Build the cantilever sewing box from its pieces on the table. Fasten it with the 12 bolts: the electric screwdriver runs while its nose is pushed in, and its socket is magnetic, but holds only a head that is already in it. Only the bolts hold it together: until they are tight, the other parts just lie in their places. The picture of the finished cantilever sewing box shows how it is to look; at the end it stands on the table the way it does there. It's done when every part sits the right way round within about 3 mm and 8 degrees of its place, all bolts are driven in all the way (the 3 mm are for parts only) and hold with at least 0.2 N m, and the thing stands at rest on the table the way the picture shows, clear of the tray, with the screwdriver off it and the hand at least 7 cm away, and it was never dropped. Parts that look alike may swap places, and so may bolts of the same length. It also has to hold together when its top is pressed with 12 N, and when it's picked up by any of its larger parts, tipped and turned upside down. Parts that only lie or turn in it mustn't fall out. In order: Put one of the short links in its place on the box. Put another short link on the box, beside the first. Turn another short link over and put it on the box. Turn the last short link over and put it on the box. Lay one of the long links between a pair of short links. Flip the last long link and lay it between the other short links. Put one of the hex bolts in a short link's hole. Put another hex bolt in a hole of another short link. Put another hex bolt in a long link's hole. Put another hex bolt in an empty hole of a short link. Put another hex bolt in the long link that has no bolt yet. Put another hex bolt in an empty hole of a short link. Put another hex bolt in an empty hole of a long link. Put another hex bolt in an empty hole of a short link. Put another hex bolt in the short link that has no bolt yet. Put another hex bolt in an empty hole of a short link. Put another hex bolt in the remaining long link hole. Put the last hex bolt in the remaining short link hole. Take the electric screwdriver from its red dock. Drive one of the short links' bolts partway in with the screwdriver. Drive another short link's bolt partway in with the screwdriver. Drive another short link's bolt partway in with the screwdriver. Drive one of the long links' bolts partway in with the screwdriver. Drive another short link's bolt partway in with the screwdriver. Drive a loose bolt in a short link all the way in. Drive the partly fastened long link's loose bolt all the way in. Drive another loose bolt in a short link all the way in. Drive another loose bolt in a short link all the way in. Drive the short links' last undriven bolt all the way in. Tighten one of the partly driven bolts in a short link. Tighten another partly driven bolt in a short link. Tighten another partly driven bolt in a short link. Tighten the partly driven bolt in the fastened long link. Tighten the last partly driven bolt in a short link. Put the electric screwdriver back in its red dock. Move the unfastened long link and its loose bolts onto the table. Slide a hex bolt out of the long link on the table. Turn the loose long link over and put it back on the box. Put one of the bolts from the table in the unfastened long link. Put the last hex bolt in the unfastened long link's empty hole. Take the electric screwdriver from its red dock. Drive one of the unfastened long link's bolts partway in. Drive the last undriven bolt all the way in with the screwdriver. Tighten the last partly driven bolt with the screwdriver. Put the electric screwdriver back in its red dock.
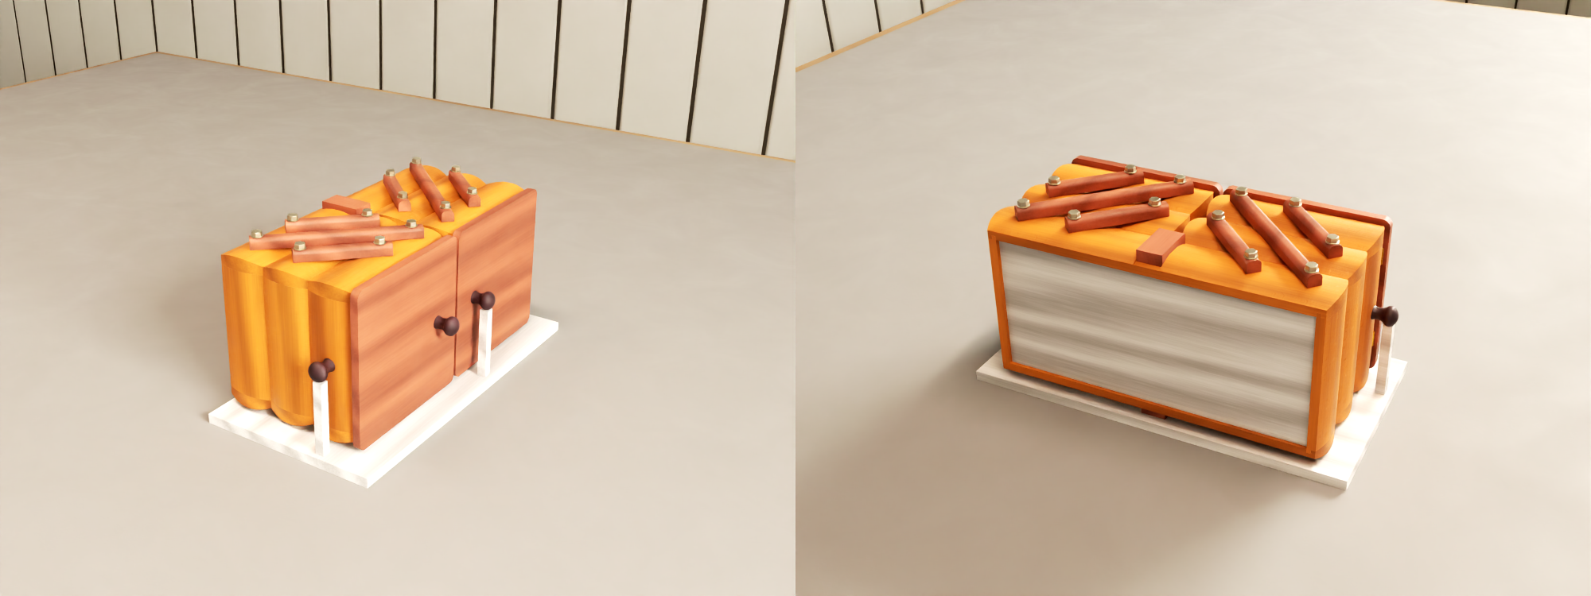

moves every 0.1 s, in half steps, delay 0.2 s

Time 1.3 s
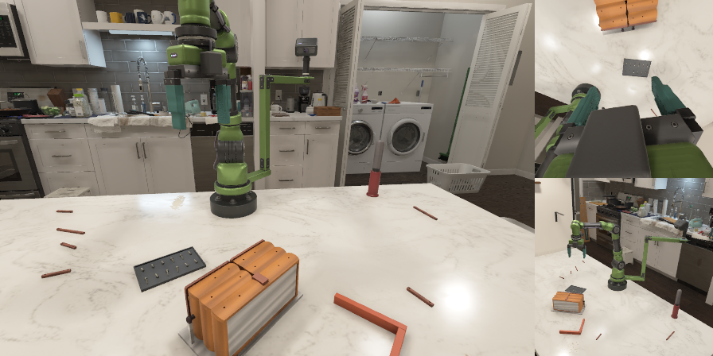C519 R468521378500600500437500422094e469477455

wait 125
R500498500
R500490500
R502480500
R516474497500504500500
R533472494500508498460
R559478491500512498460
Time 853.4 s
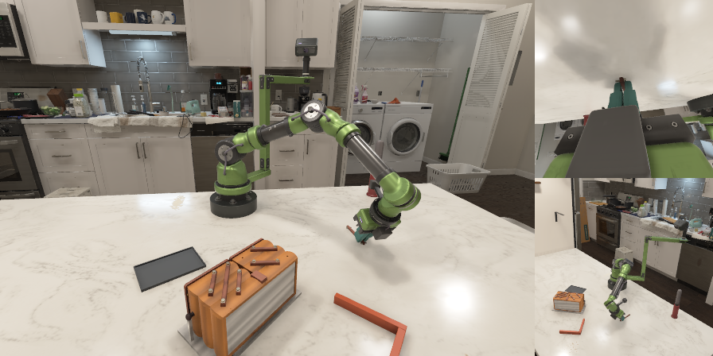C519 R566605415489583555402500481006e534522441

hold
hold
hold
hold
R500500500500500500514
R500500500500500500508
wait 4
R500498500
R500488500
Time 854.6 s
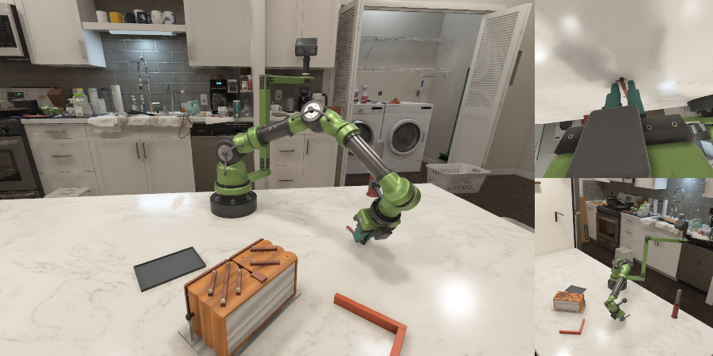C519 R566605415489583555402500481014e534522441

R500478500
R500480500496488499500e500492512
R500488498491474498506
R497494496487462494500
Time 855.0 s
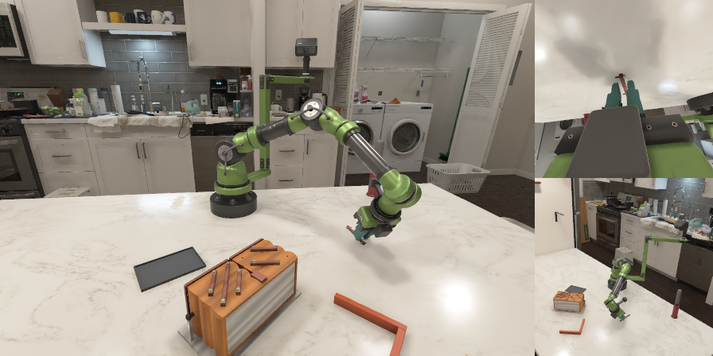C519 R566603415489583555402500481014e534521441

R495496495482452493500
R495498495482446491500
R495498493482444489500
R495500493483444487500
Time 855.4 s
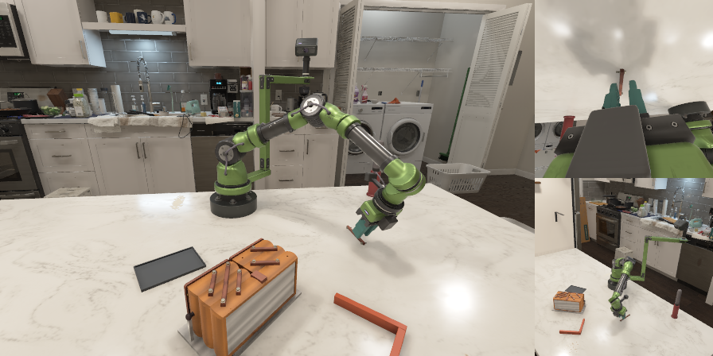C519 R565601414479588542411500455020e534518445

R495500493485446484500
R495500493487446484500e488468533
R495500493489444484500
R495502493490444481500
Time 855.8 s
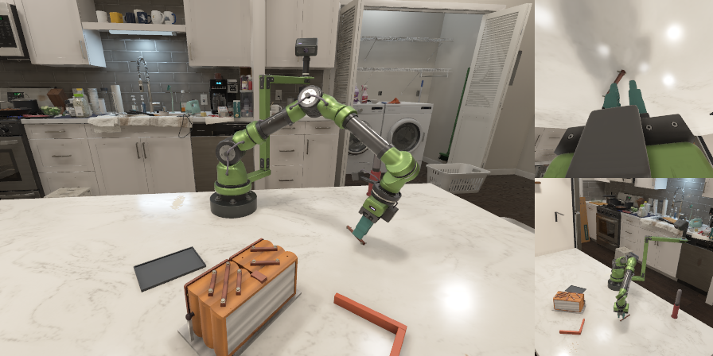C519 R564601412475595521437500422020e532512452

R495502495492446479500
R495502495496446480500
R495504495498446480500
R497504492499452482500
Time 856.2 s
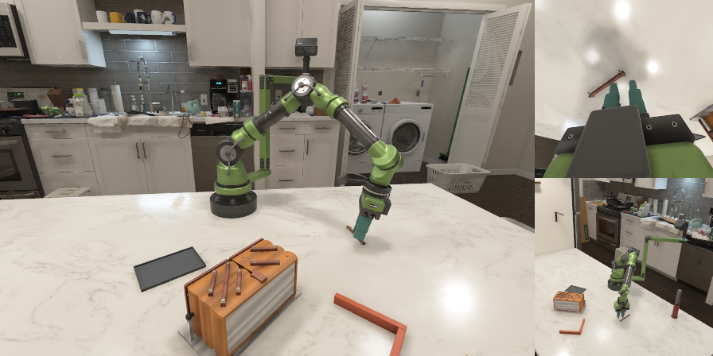C519 R563601411483599504474500403020e527504457

R497504496499460484500
R498504498500470488500
R500504500501482494500
R500506500502492498500
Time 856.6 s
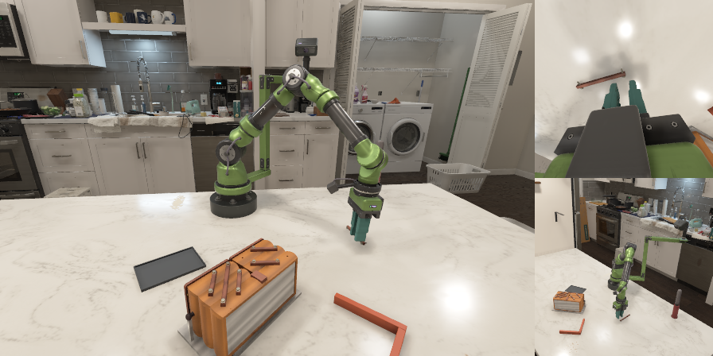C519 R562602410497600499511500401020e521498455

R498508498
R498508500
hold
hold
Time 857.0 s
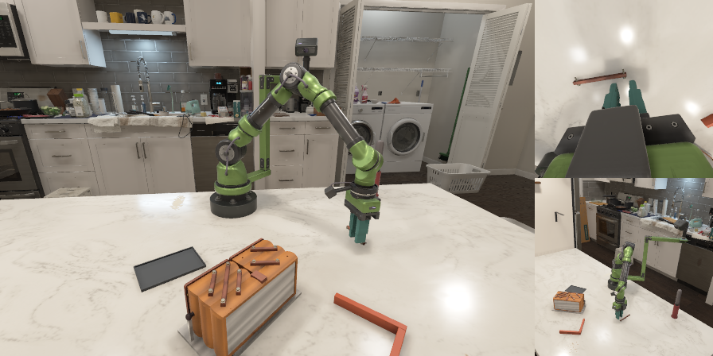C519 R562603410500600500520500402020e520497453

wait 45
R502500500500500500492
R502504498
R501510494500502500500
R501514494
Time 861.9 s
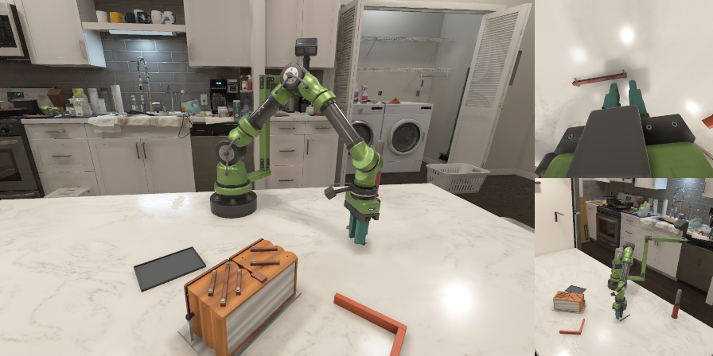C519 R562604410500600500520500402020e520497453

R502512498e509508502
R500510500
R500508500
hold
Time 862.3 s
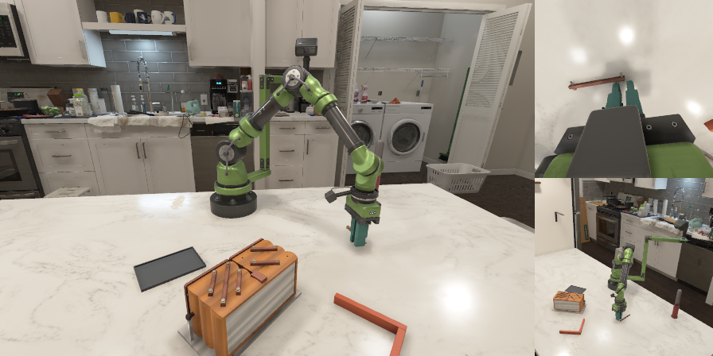C519 R562607409500600500519500402012e522499452

R502502502
hold
R502500502
R502500500500500500488
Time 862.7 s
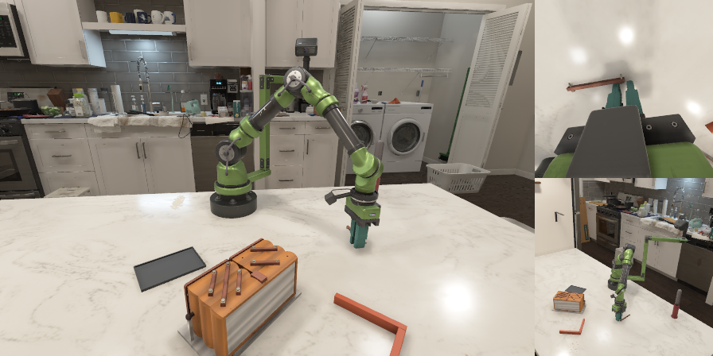C519 R562607409500600500519500402012e522499452

hold
hold
hold
hold
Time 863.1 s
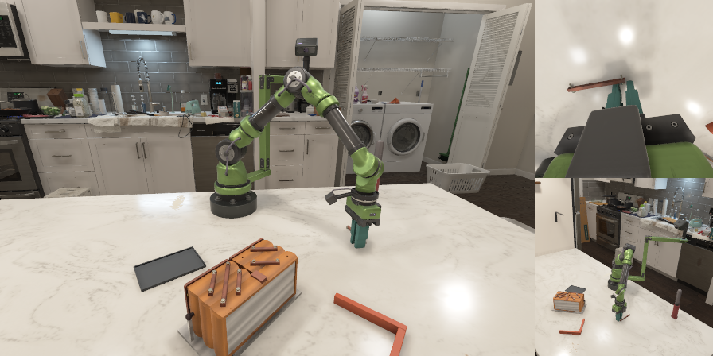C519 R563607409500600500519500402012e523500452

hold
hold
hold
hold
hold
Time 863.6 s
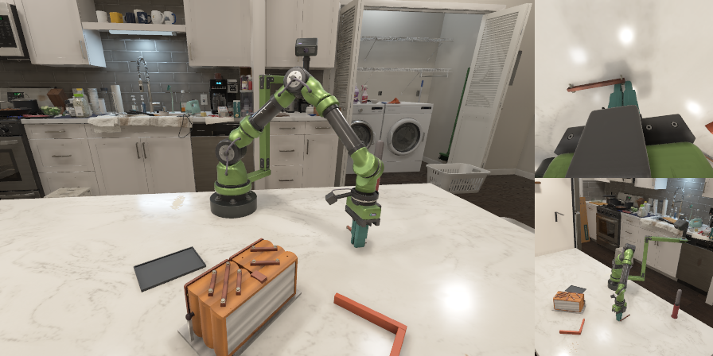C519 R563607409500600500519500402006e523500452

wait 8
R498500500
R496500499
R492500499
R487500498
R487498498
R487498498
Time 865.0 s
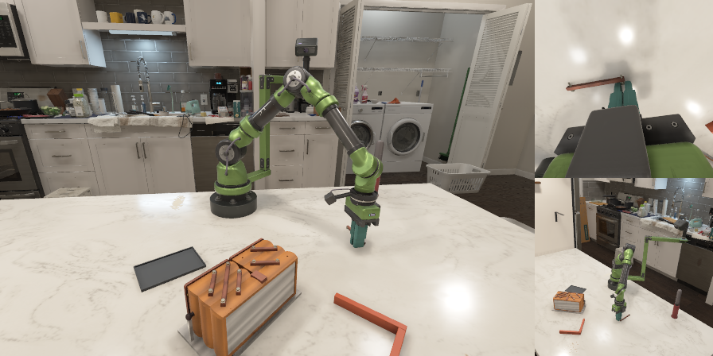C519 R561607409500600500519500402006e522499452

R487498496
R488498500
R489496516
R487498531
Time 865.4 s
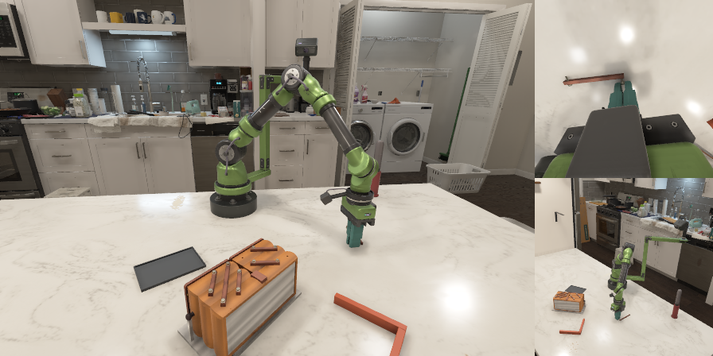C519 R559607408500600500519500402006e521498452

R485502537
R487504531
R493504518
hold
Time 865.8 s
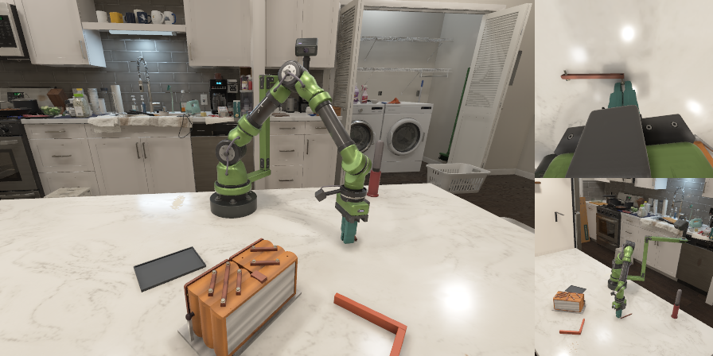C519 R556607414500600500519500402006e518495455

hold
hold
hold
hold
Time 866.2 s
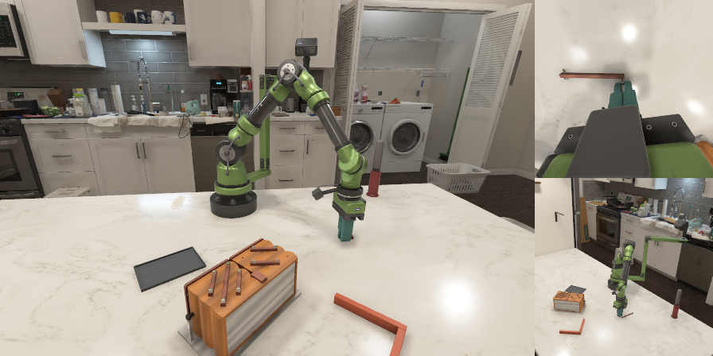C519 R555607416500600500519500402006e518494456

hold
R500500500500500500514
R500500500500500500508
hold
hold
